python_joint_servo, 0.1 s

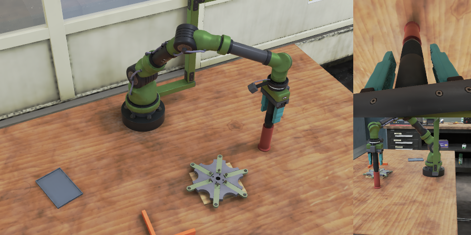R joints -16 36 43 81 -50 87 -54, 341 336 169, 0 0 -100, -100 0 0, 58. Camera 1294 -541 1290, -65 35 -68, 45 89 3
arm.servo_j([-0.286, 0.633, 0.758, 1.407, -0.879, 1.517, -0.943])
arm.gripper.move(0.058)

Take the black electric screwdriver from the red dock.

arm.gripper.move(0.018)
